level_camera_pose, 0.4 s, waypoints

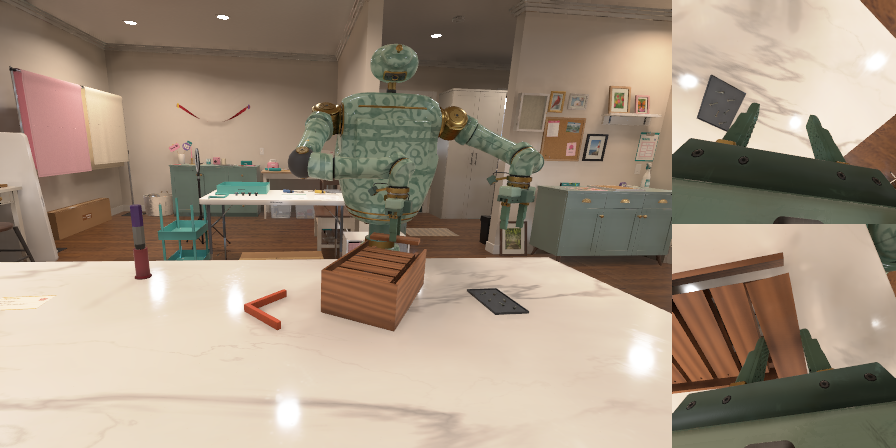R 190 269 1021, 0 100 0, 38 0 93, 43. L 562 230 1042, -1 100 1, 90 1 44, 64. Base. Camera 417, 1 23 97, 100 -2 0
R548567505500600500538500593043 L641557511499600501590501544064 B500500500

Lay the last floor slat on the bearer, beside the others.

R548570506500600500538500592033 L641557511498600500590502544064 B500500501
